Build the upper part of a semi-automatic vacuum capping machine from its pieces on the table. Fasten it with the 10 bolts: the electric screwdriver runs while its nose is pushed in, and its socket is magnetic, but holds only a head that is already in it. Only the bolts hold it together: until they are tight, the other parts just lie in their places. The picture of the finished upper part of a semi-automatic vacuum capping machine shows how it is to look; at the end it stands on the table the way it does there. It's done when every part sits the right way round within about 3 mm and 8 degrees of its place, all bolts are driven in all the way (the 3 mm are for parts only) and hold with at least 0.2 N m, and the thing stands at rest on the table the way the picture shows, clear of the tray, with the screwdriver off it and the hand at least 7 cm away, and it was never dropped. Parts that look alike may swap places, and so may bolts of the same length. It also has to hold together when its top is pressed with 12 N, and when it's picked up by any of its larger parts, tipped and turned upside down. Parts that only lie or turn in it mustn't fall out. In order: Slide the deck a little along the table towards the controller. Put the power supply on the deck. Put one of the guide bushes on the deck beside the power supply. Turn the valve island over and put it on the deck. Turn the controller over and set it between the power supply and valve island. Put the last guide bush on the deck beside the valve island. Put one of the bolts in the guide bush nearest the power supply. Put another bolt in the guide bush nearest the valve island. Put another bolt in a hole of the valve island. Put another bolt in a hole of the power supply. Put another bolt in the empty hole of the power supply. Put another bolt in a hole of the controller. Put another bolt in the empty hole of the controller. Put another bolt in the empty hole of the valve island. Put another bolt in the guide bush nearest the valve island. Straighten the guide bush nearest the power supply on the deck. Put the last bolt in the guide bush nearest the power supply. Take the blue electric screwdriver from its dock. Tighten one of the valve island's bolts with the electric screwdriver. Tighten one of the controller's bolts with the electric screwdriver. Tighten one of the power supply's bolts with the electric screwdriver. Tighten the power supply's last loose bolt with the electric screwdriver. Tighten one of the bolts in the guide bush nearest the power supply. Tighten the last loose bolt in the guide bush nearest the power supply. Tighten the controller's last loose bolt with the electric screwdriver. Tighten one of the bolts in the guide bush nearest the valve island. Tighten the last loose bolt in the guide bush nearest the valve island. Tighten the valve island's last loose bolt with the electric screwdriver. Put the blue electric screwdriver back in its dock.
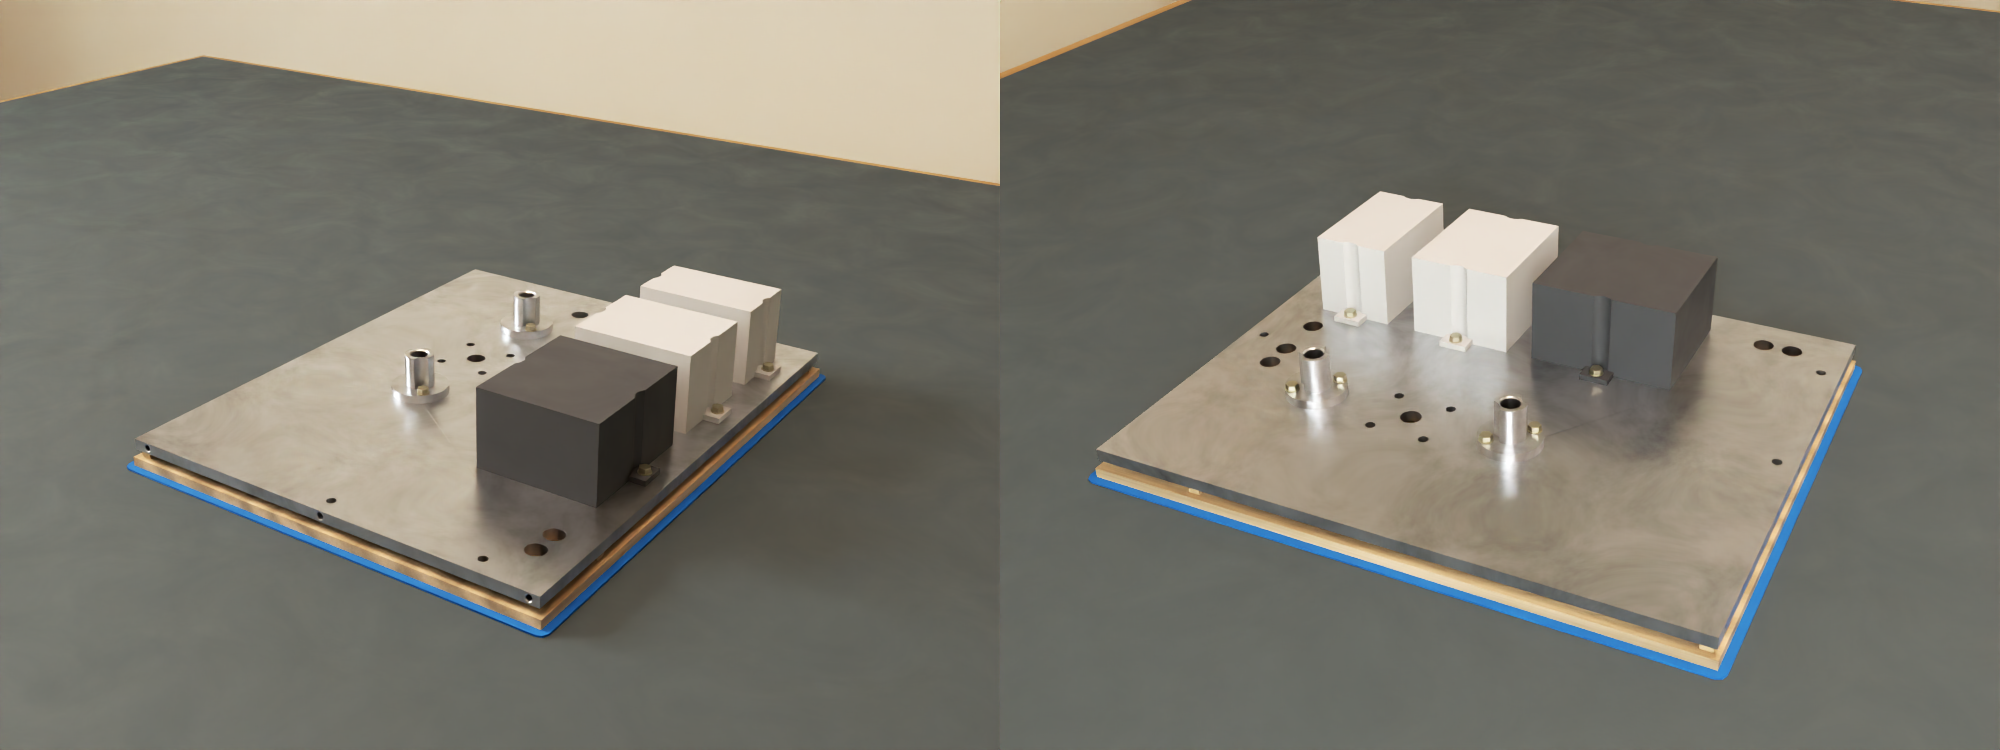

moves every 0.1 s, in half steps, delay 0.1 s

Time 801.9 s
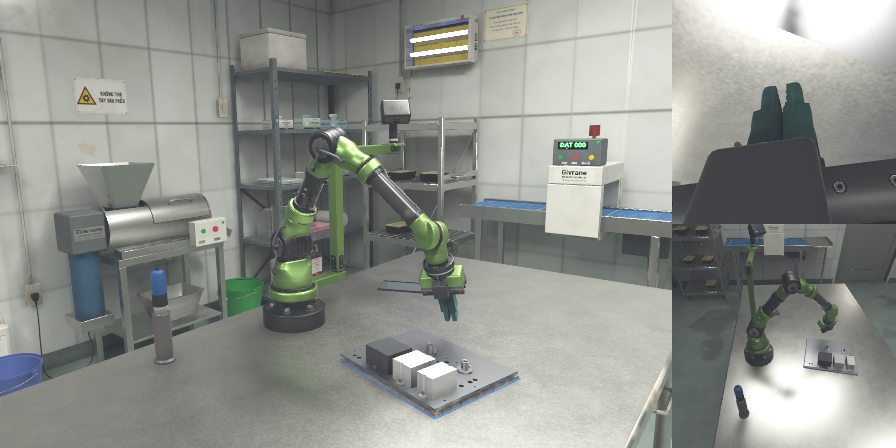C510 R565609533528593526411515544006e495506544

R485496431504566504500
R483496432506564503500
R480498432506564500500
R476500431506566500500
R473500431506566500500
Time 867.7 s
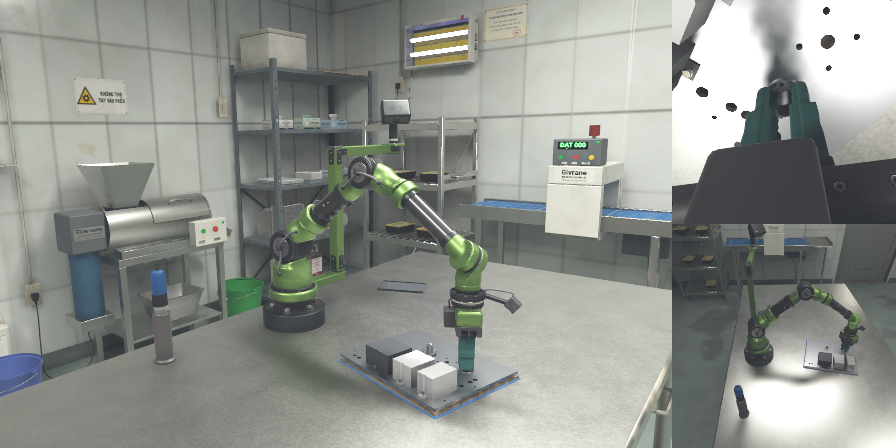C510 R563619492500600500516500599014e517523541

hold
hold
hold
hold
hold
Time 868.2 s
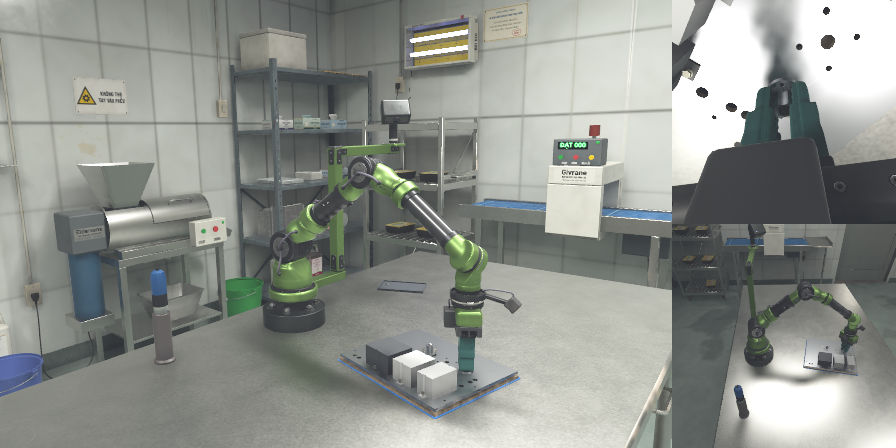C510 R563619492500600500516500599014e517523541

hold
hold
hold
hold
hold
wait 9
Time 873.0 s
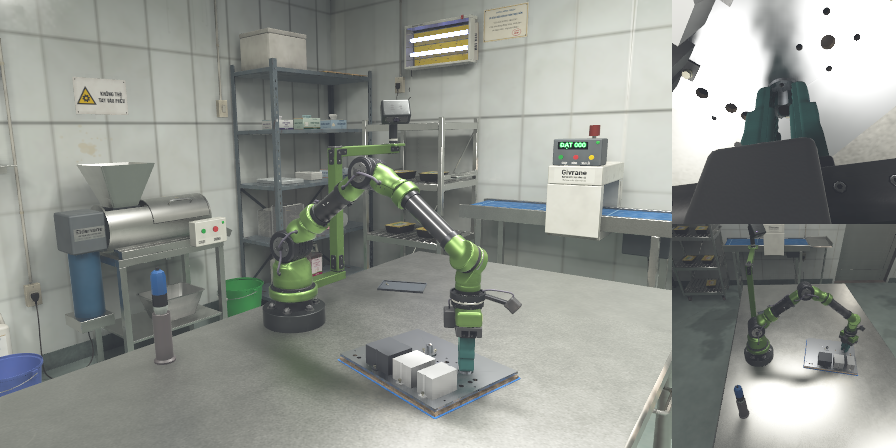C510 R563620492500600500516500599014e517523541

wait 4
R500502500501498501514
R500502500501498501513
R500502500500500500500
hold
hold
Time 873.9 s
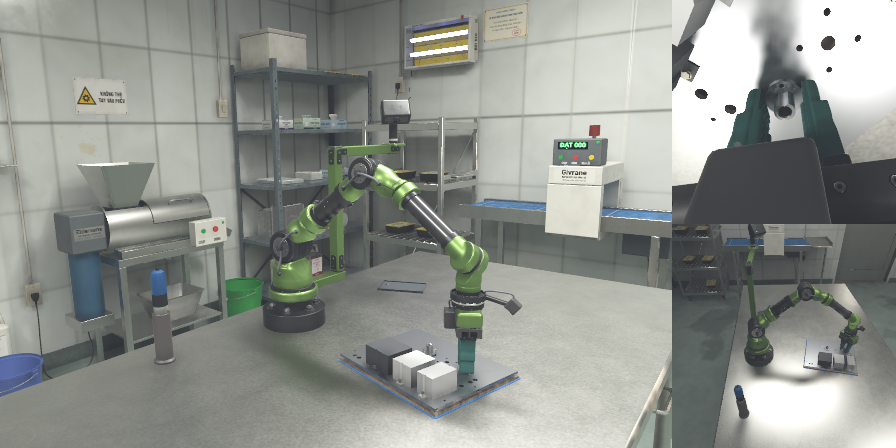C510 R563620492500600500516500599028e518523541

hold
hold
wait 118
R499498499
R497496497
R497486497499498499500
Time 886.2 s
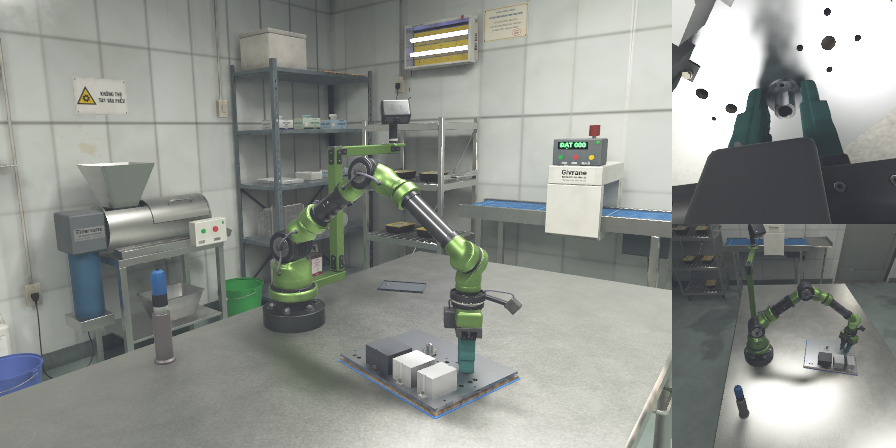C510 R563620492500600500516500599027e518523541

R499478501499498499487
R499466510500496500500
R497458523500490500500
R494458545499480499500
R491464571499472499500
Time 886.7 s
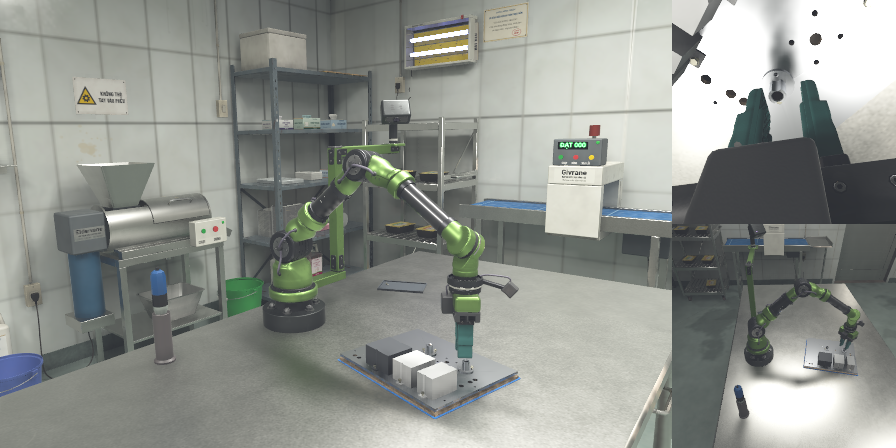C510 R562613494500600499512500599027e515519544

R487476589497464500500
R484486600497458500500
R483494607497456500500
R483496610497456500500
R483496610499456501500
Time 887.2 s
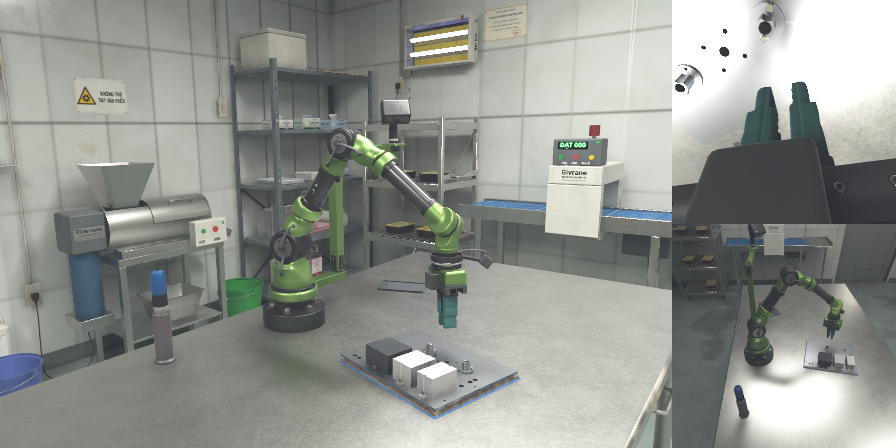C510 R559607520502600497474504597014e506506557

R483496610499454501500
R484496612497454500500
R484496612497456500500
R486498610496456501500
R486500610496456501500
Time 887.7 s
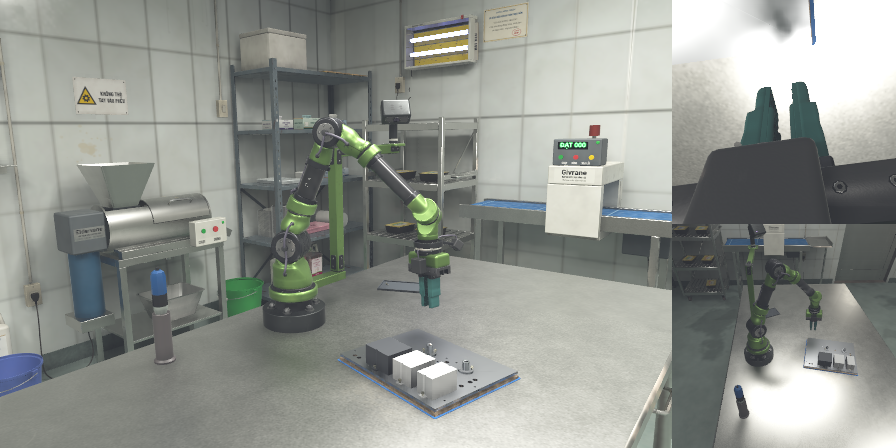C510 R555606547504600495441506580014e496499569

R484500612497456503500
R483500610497456503500
R481502609496454501500
R481502609497456500500
R481502609497456503500
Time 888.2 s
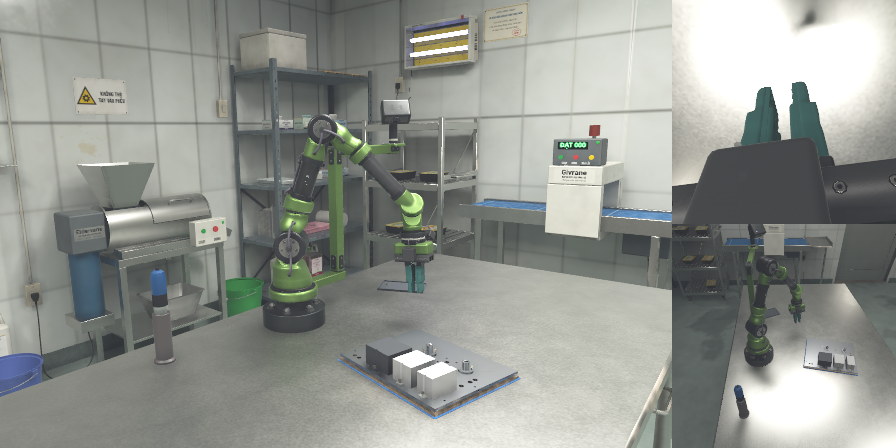C510 R550606580505600492411508545014e490497576

R480502610497456503500
R481502612497456503500
R481504609494456503500
R483504607494454503500
R481504609496454504500e535516521
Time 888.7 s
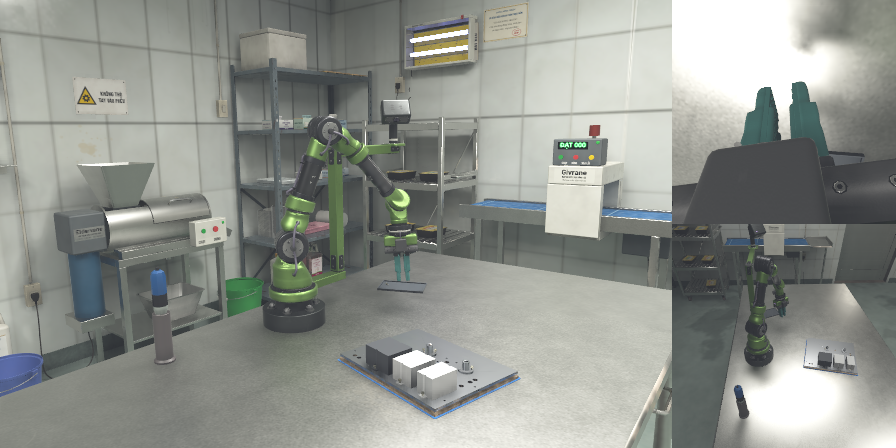C510 R546607609506599490400507505014e492497583

R483504610496456504500e548520517
R483506610496458501500e558528519
R481510609494456503500e565536523
R484514603496458504500e569544527
R488526588497464503500e568552531
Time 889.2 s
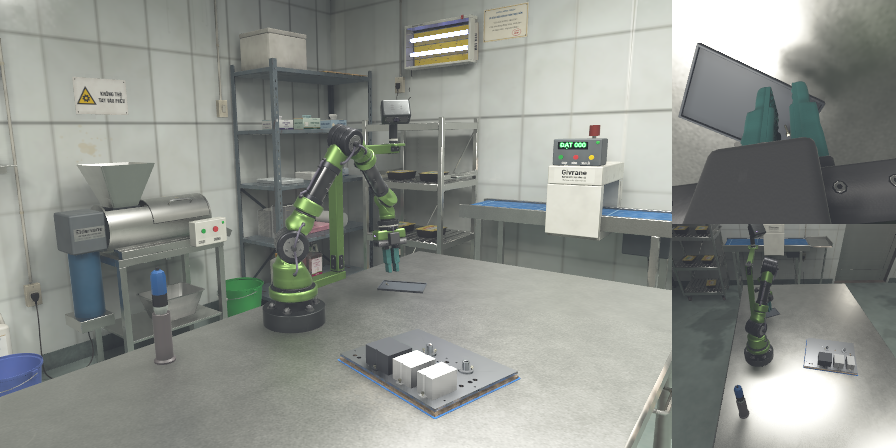C510 R541609638508599487406503465014e505504589

R491538571497472503500e562554531
R494542545499482501500e552550524
R497538525500490500500e540540511
R499526510500496500500
R500514503e517516497
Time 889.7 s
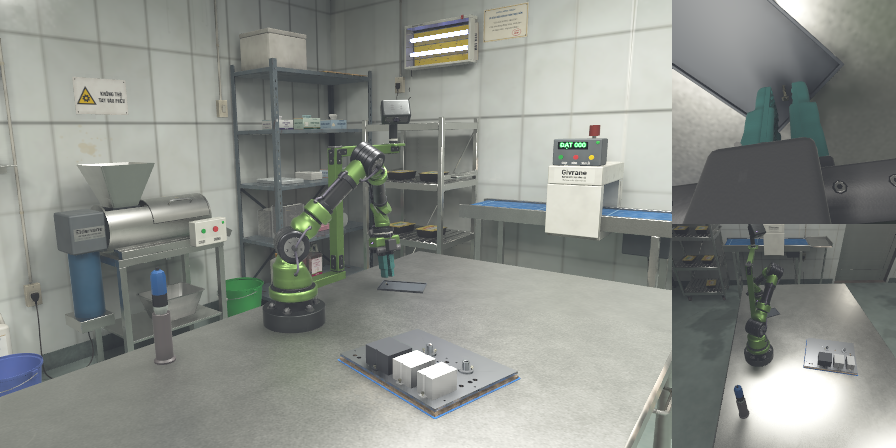C510 R539618652509599487415500448014e520517596

hold
hold
hold
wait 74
R501502501
R501510501500504500500
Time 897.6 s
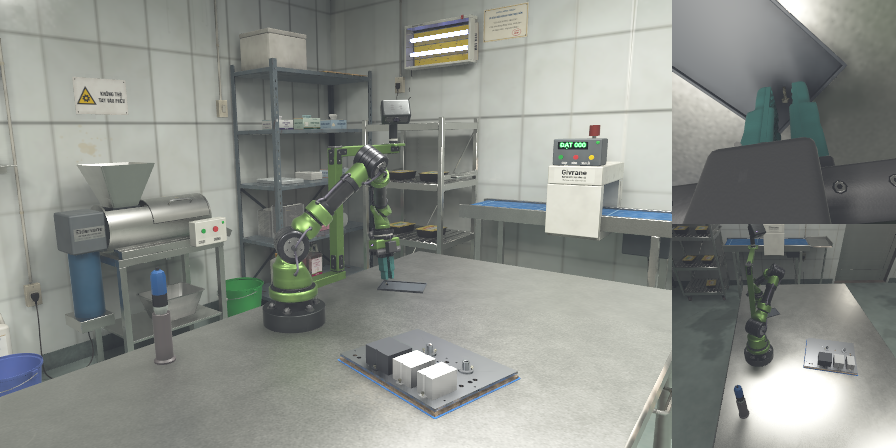C510 R539619652508599487415500448014e523519596

R500518500500506500500e513514501
R499520499499506499500
R499516499499504499500e516516499
R500512500
hold
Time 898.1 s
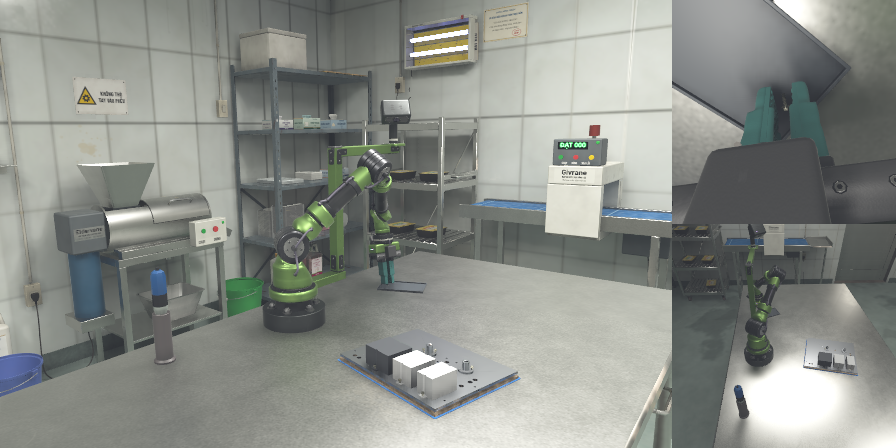C510 R539623652508599486413500451014e525522596

hold
hold
R500500500500500500486
hold
hold
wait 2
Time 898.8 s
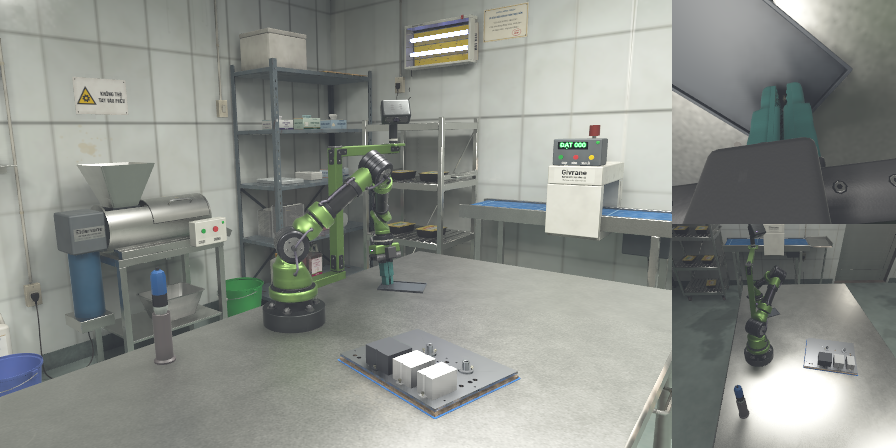C510 R539624652508599486413500451007e526523596

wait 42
R500498500
R501494499500502500500
R501486493
R503482480500508500500
R504484459501514501500
R509488438501522501500
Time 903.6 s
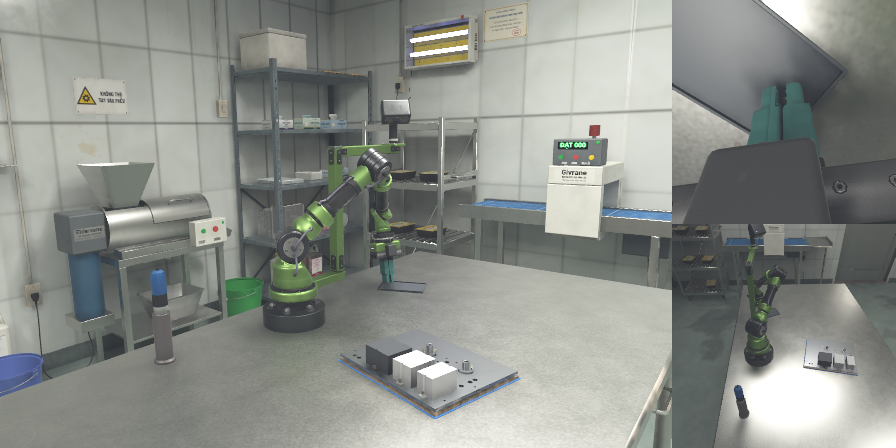C510 R540621650508599486412501453006e525521594

R513494419500528500500
R514498407500532500500e486476435
R514500401500534500500
R516502400500534500500
R516502400500534500500
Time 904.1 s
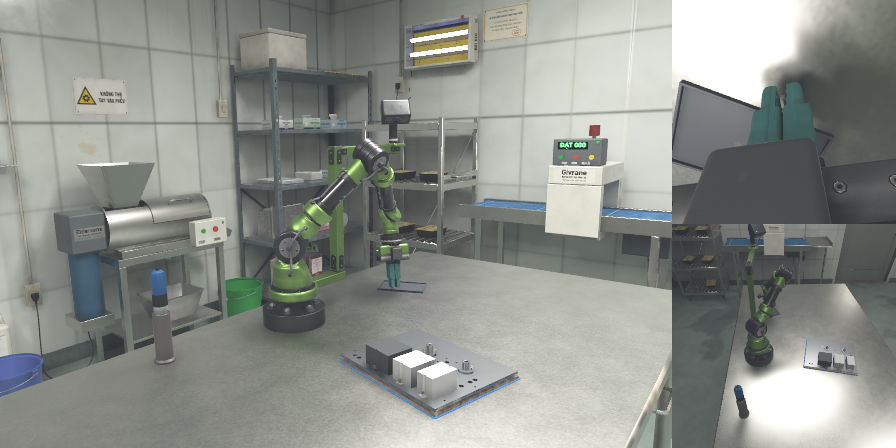C510 R543619629504599485403501478006e521514579

R516502400499534501500
R514504401499534501500e478488449
R513504408497532500500
R512506418499528499500
R509508435499522499500
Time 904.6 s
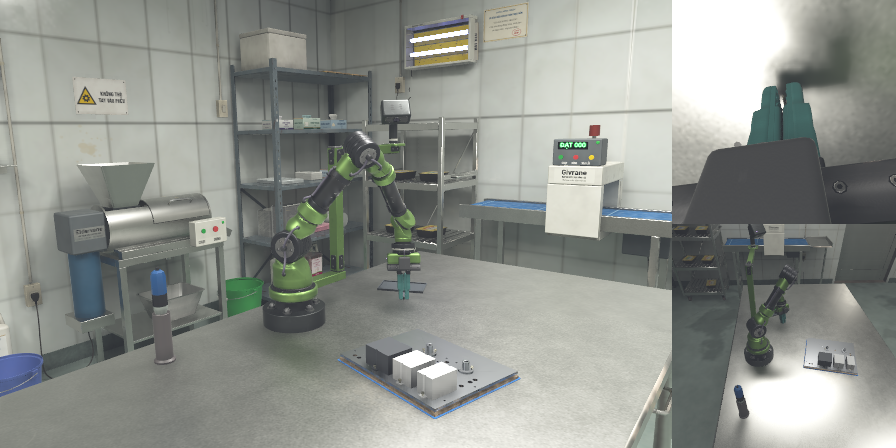C510 R547620603499599485400500509006e514510565

R506514458500514500500
R503516477499508501500
R500516492
R501510499
R500506500
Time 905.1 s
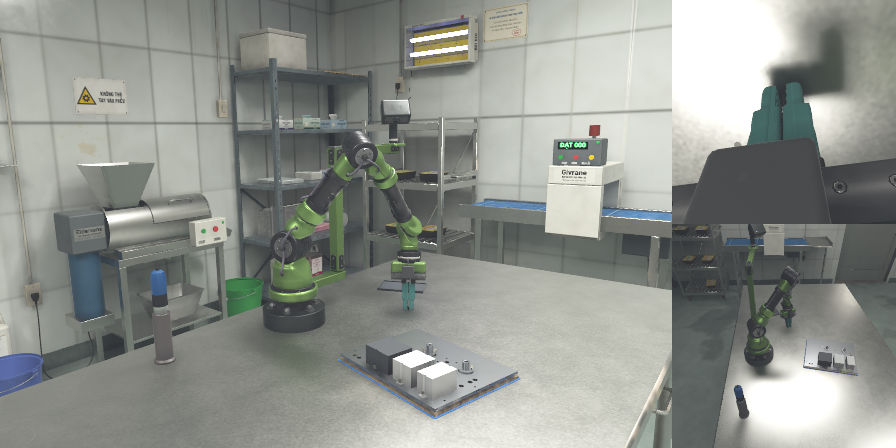C510 R548624592497599484402500521006e514510562

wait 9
R500502500500500500514
R500502500500500500507
hold
hold
hold
hold
hold
hold
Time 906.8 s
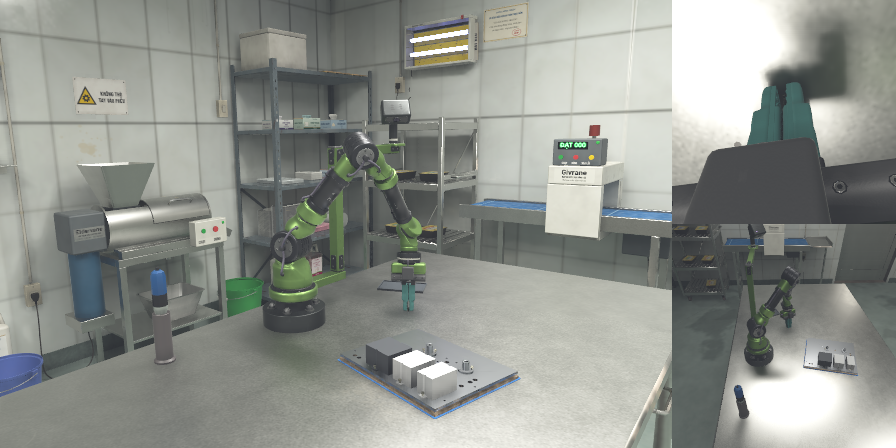C510 R548624592497599484402501521006e514510562

R500500500
hold
hold
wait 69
R500498500497500500500
R500494500490500501500
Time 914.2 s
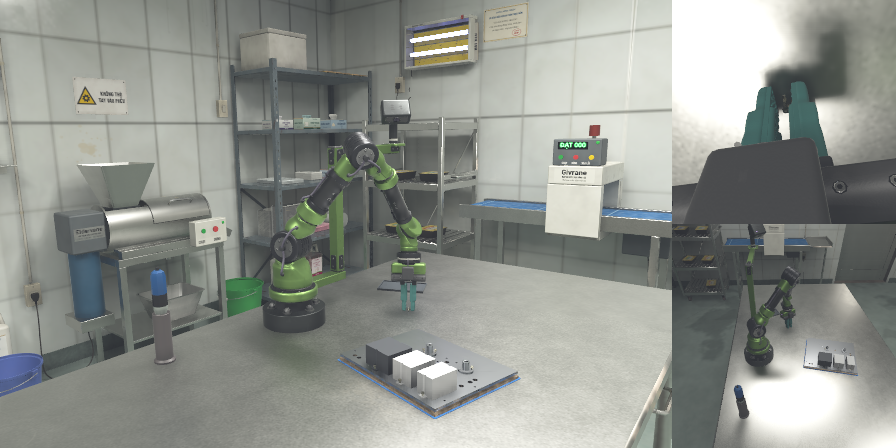C510 R548624592497599484402501521013e514510562

R501490499480500503500
R501488499469500506500
R500488497458498508500e535522558
R500488500449498508500
R500488500452498508500
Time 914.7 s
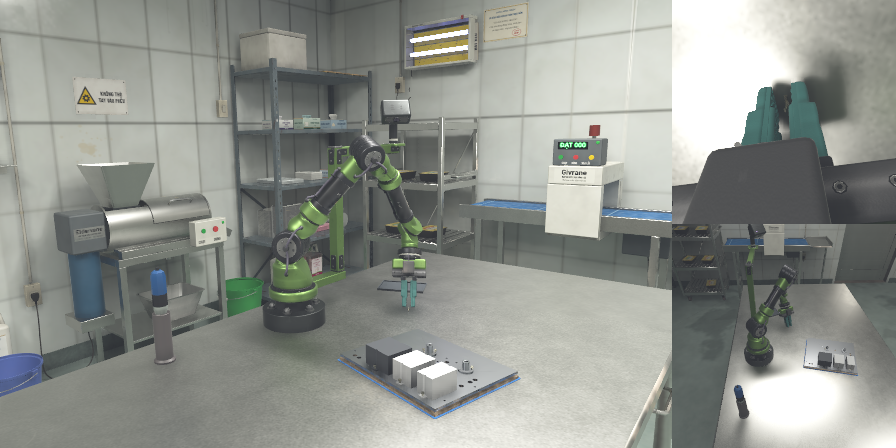C510 R548622592492591458402501520013e519512571

R500490500462498507500
R500494500472500506500
R500498500483500503500
hold
hold
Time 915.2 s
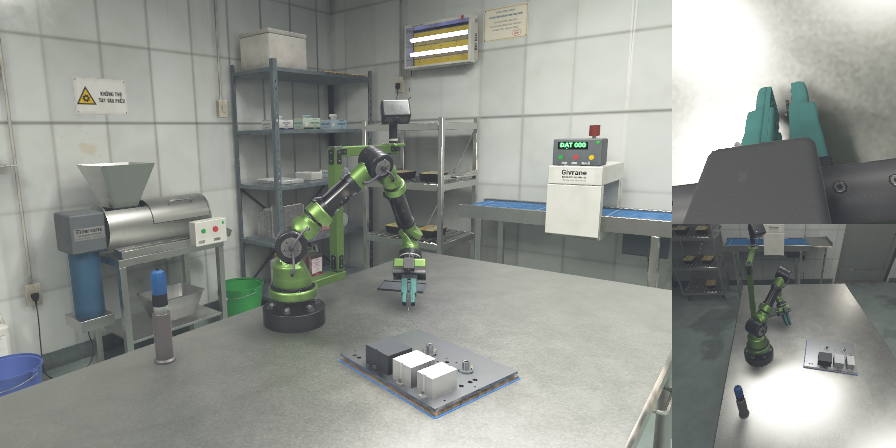C510 R548620592489575435402501519013e525519585

R500500500500500500500
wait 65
R500500500496500501500
R500500500490500501500
R500504503480500503500
R500506503475500503500
R500506503475500503500e518536538
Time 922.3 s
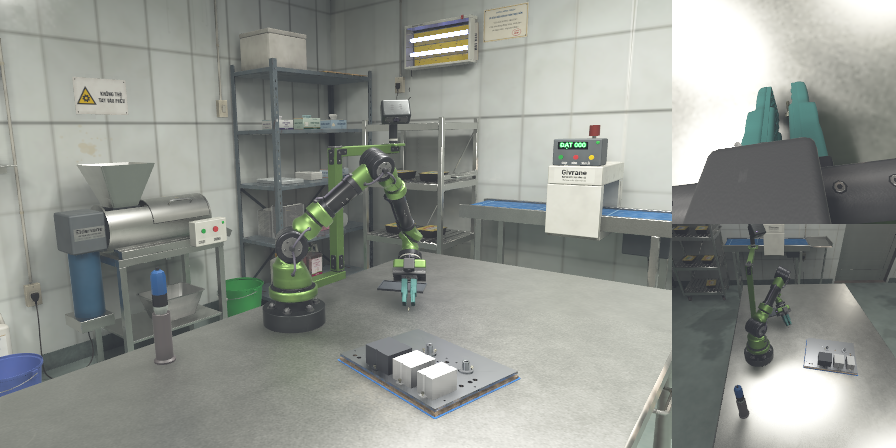C510 R548620592487570430402501519013e527522589

R501504501482500504500
R501506501490500501500e516524504
R500506500
hold
R500502500
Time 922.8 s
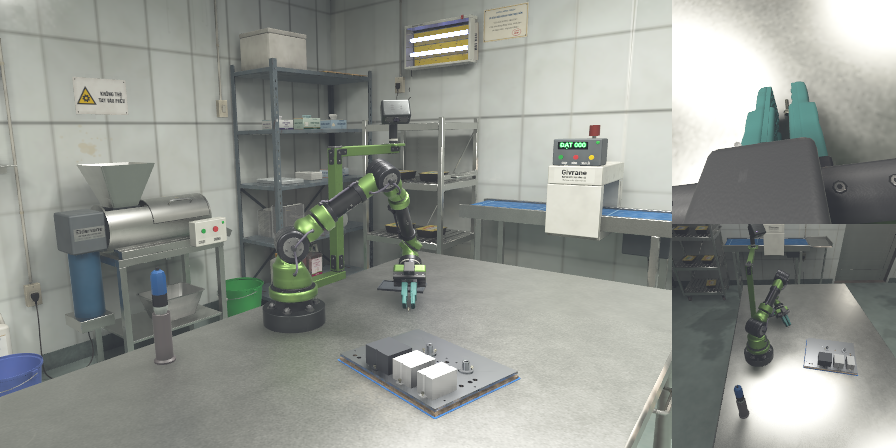C510 R548622592486559421402502519013e531528594

R500502500500500500487
hold
hold
hold
hold
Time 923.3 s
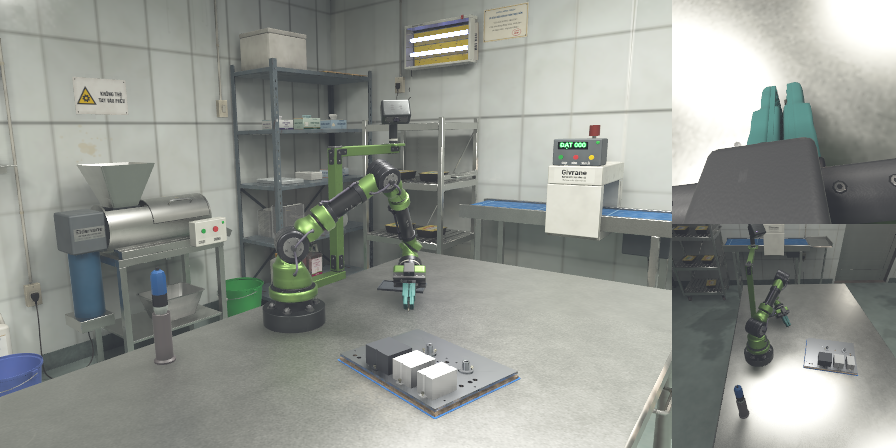C510 R548622592486559421402502519006e531529594

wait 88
R500498500
R500496500
R499490499
R499482496501502501500
R497476486507508504500
R493470470514514506500
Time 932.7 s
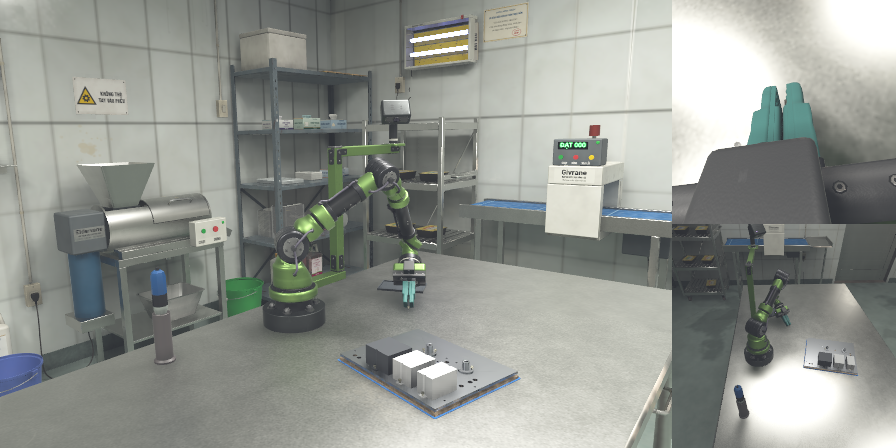C510 R548621592486560421402502519006e530527593

R489468458523522506500
R485470445531532506500
R480478441538538507500
R482486442541540504500e459464399
R486492446541542499500
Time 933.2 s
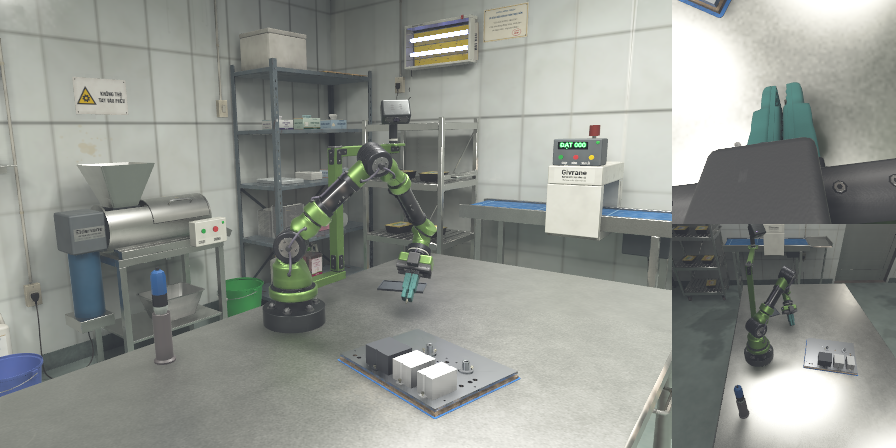C510 R544613580466575443409490540006e523516574

R492494452540544492500
R499494456540544486500
R507496456537544480500
R516496453534546475500
R524496451530548470500
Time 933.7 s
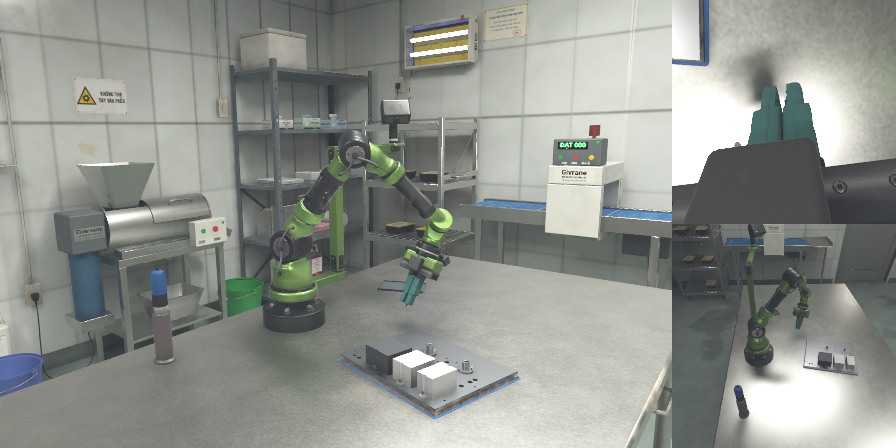C510 R543611567461592489429478566006e508509554

R531494441523548466500
R536496428518548465500e442492459
R536496417513550465500
R534494407507550465500
R529494398502548465500
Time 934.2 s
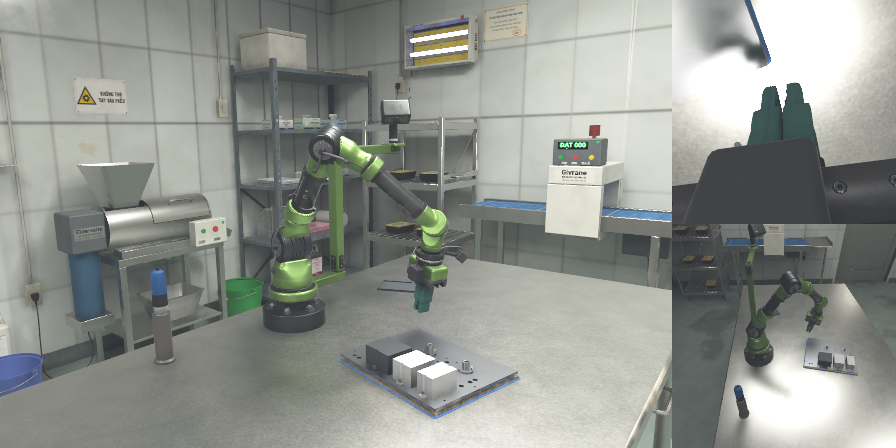C510 R550610552490598519454479586006e493506543

R519494391497546469500
R510496388493544473500
R503496387489542477500e468502482
R495498387486538480500
R486500387484534482500
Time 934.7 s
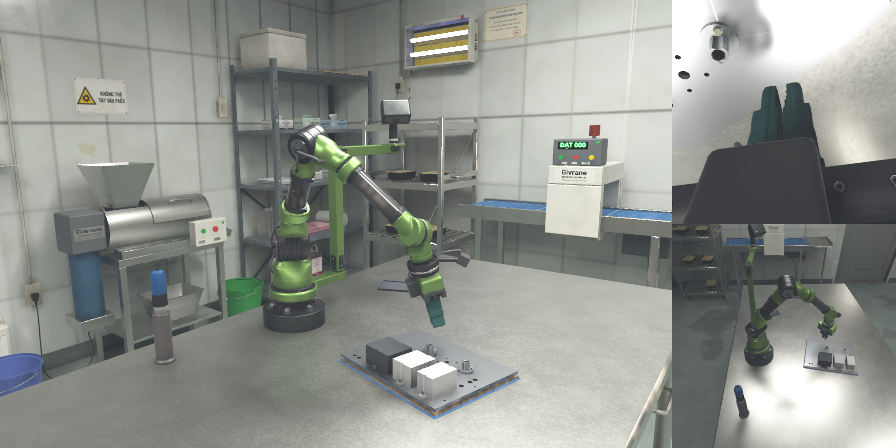C510 R555608521528595511493490599006e483505538

R488506397486530486500
R493512414489526489500
R502522439492518491500
R509534463494510494500
R514536483
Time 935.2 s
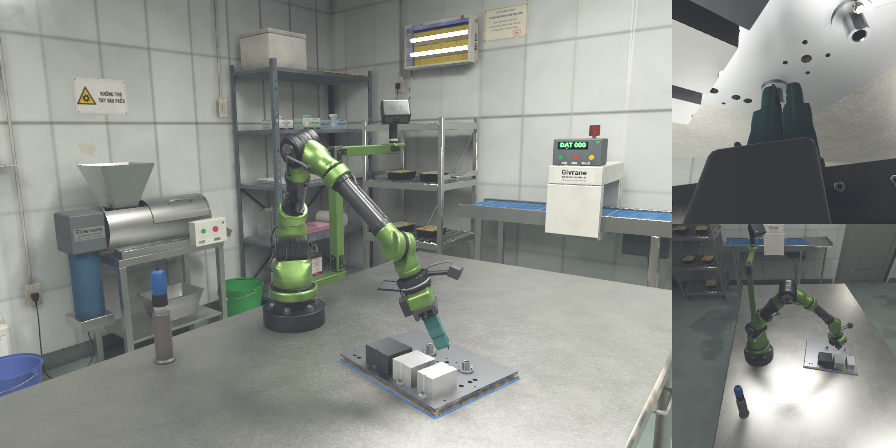C510 R553611496540591492518500598006e480508533

R516530493499502499500
R511522497
R506512500
hold
R500500500
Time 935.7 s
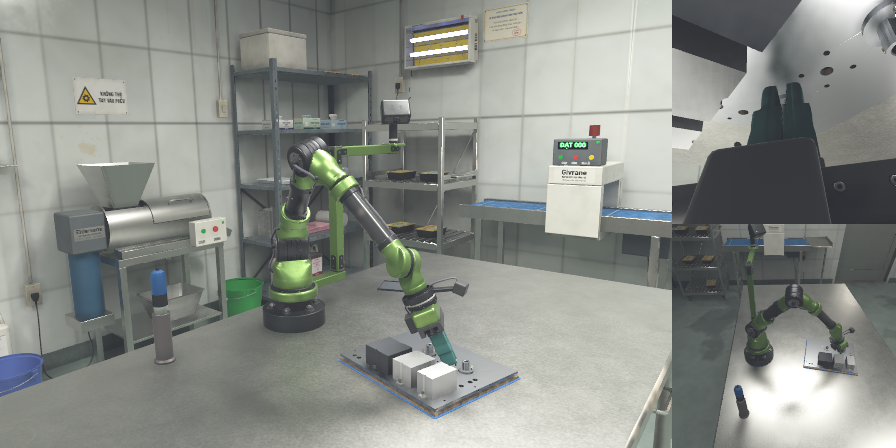C510 R556618493541591490520502598006e484512529

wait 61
R503502500
R507502499500498500500
R511502497500496500500
R508504497500496500500
R506506500
R503506500
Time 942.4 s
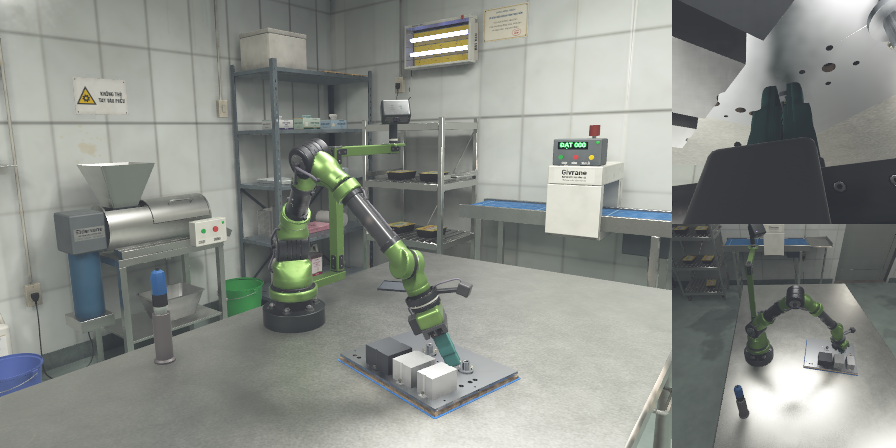C510 R557618493541591491518502598006e485513528

hold
R499502499
R500502500
R500504500
R500502500
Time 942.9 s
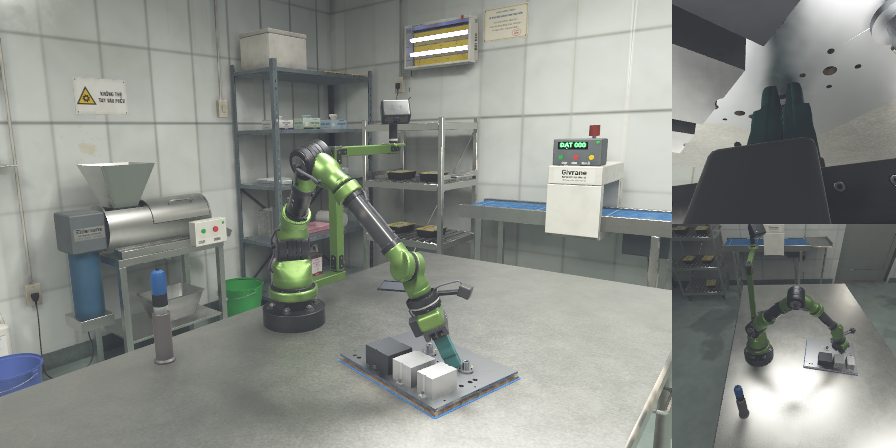C510 R558619493542591491518502598006e485514527

hold
R499500499
hold
R500504500
hold
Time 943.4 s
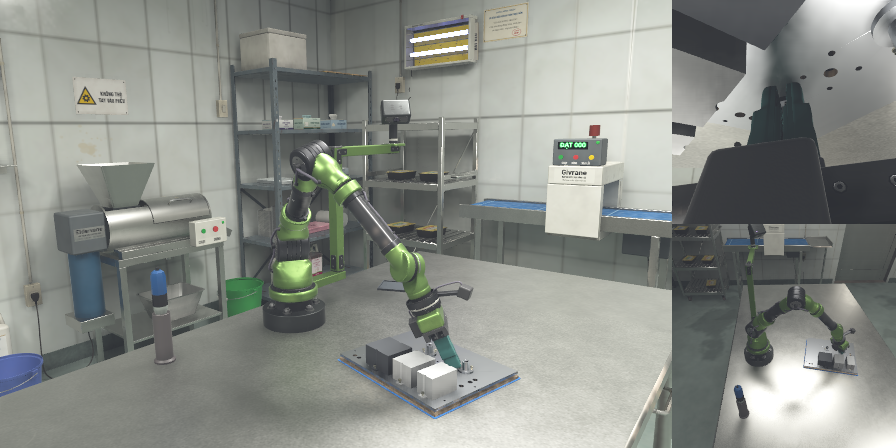C510 R558619493541591491518502598006e485514527

hold
R500502500
hold
hold
hold
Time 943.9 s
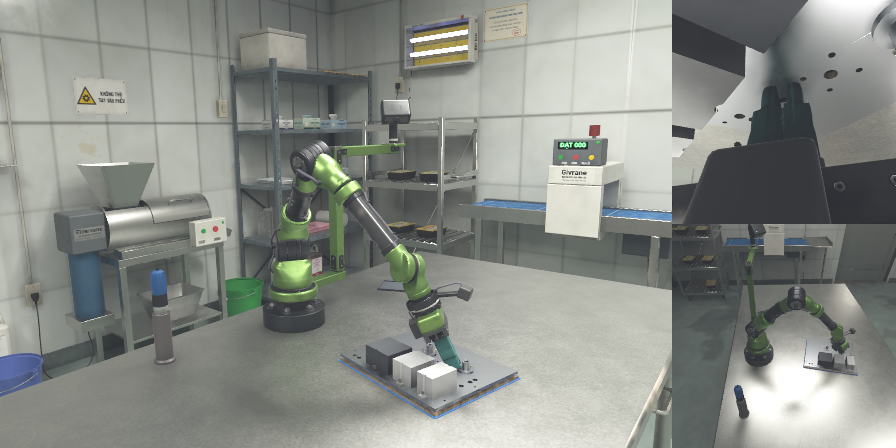C510 R558620493542591491518502598006e486514527

hold
hold
R500502500500500500515
R500502500500500500506
hold
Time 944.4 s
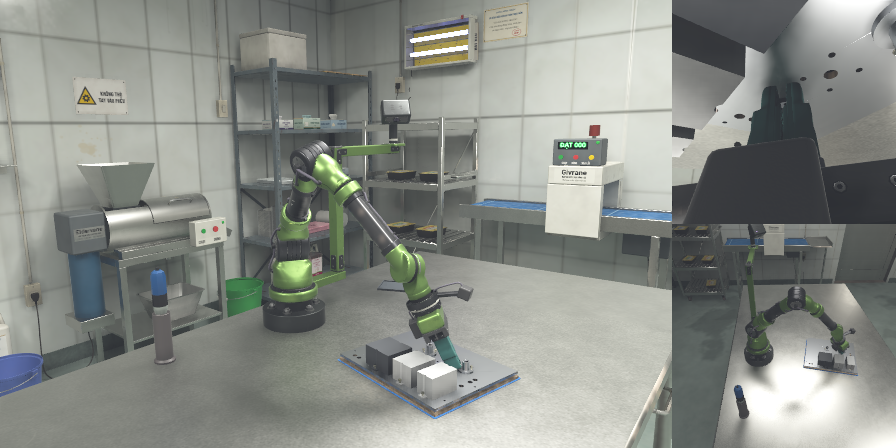C510 R558620493542591491518502598006e486514527

hold
hold
hold
hold
hold
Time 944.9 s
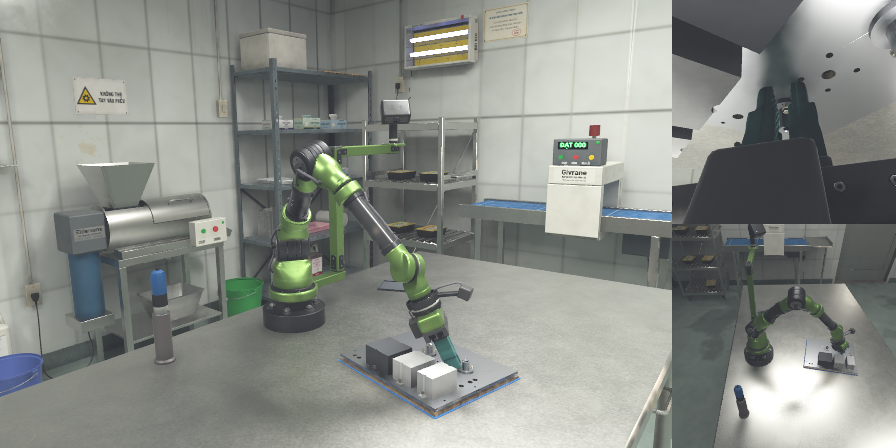C510 R558620493541591491518501598012e486514527

hold
hold
hold
hold
hold
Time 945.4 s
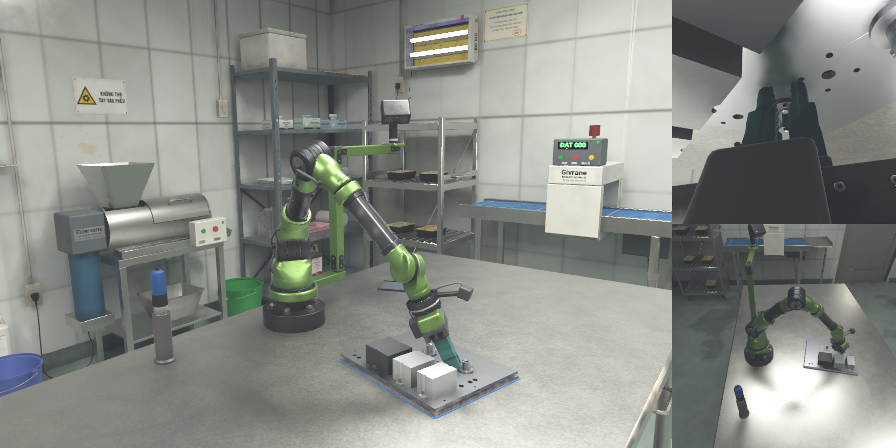C510 R558620493542591492518501598012e486514527

hold
hold
hold
hold
hold
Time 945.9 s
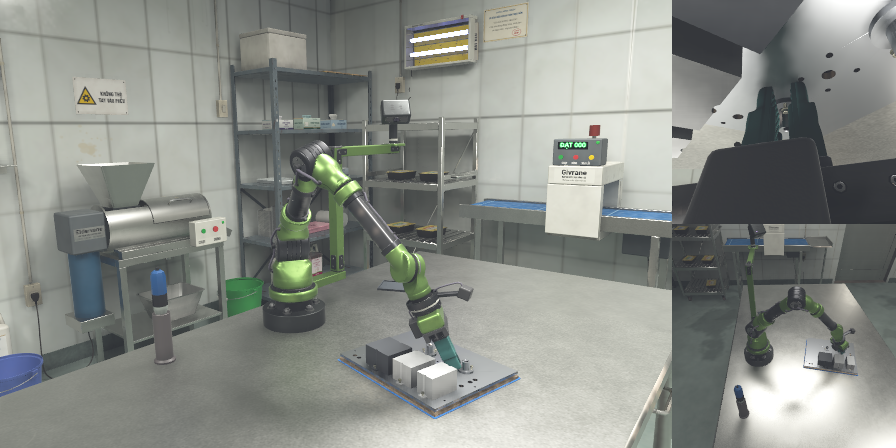C510 R558620493542591492518501598012e486514527

hold
hold
hold
hold
hold
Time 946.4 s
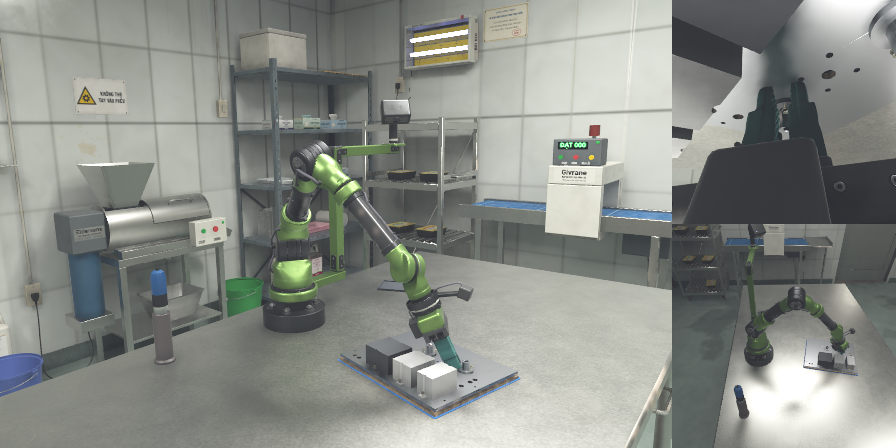C510 R558620493542591492518501598012e486514527

hold
hold
hold
hold
hold
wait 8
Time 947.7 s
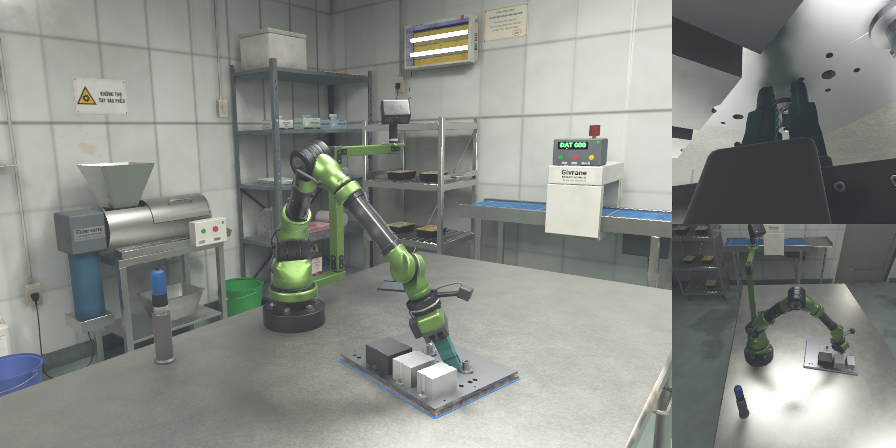C510 R558620493542591492518501598012e486514527

hold
hold
hold
hold
hold
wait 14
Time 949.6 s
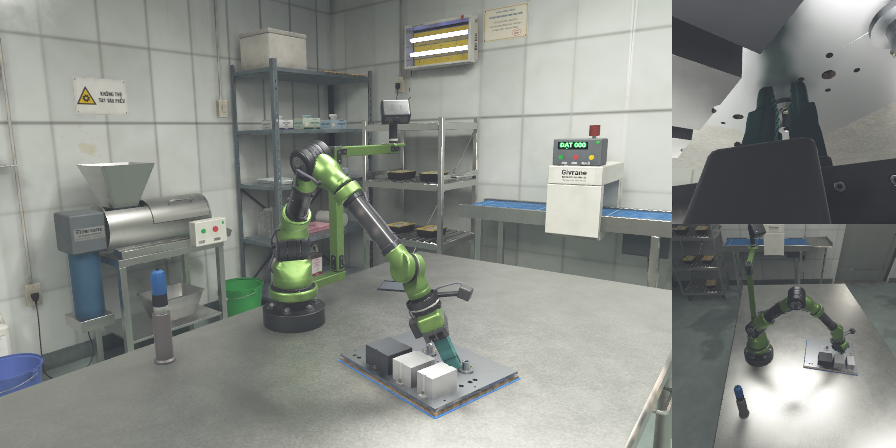C510 R558620493542591492518501598012e486514527

hold
hold
hold
hold
hold
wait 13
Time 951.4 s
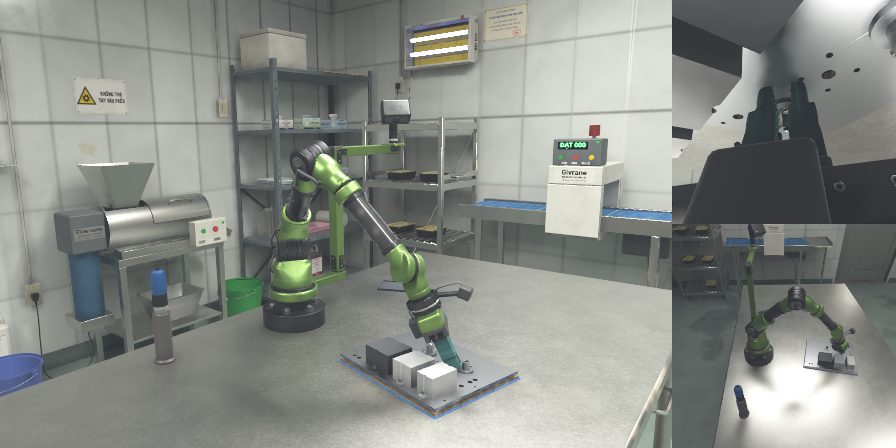C510 R558620493542591492518501598012e486514527

hold
hold
hold
hold
hold
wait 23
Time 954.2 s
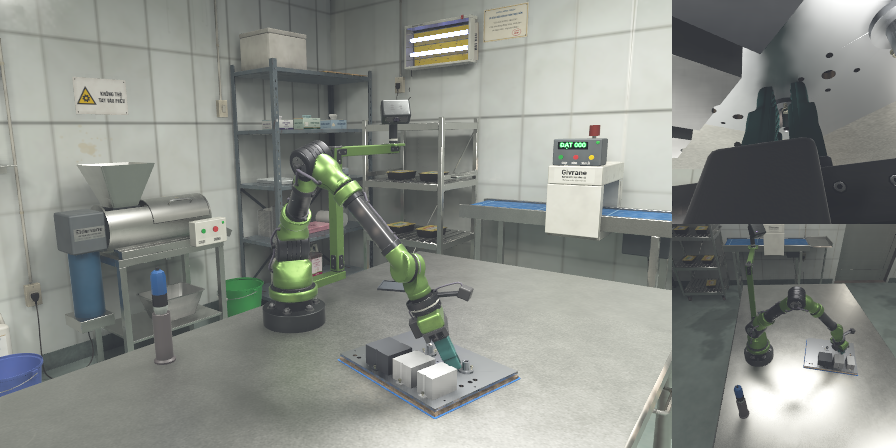C510 R558620493542591492518501598012e486514527

hold
hold
hold
hold
hold
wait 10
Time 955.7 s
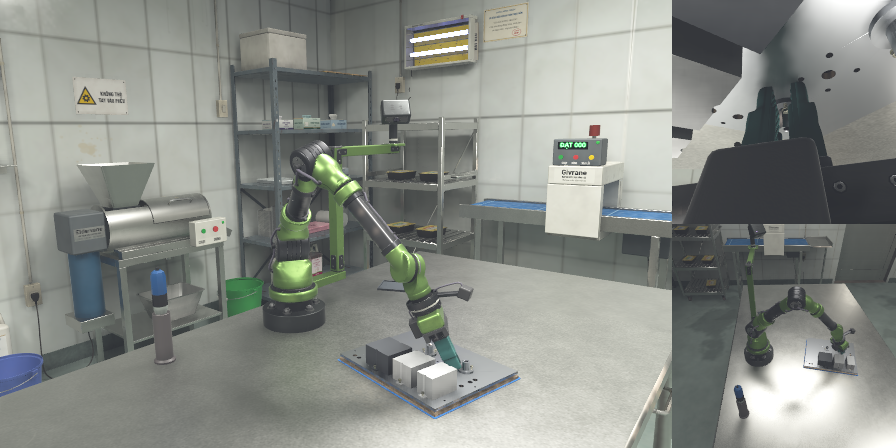C510 R558620493542591492518501598012e486514527

hold
hold
hold
hold
hold
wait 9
